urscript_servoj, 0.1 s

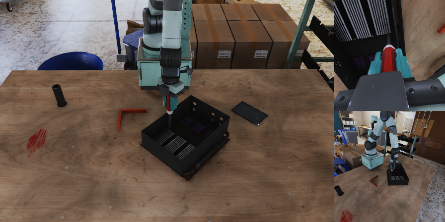R joints -19 28 -13 130 15 23 38, 355 22 179, 0 0 -100, -69 -72 0, 27. Camera 1176 1 897, -74 1 -67, 1 100 0
servoj([-0.3321, 0.4861, -0.2184, 2.2754, 0.2629, 0.4022, 0.6590])
rq_move(182)

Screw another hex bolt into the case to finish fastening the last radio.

servoj([-0.3197, 0.4962, -0.2145, 2.2709, 0.2653, 0.3962, 0.6488])
rq_move(255)
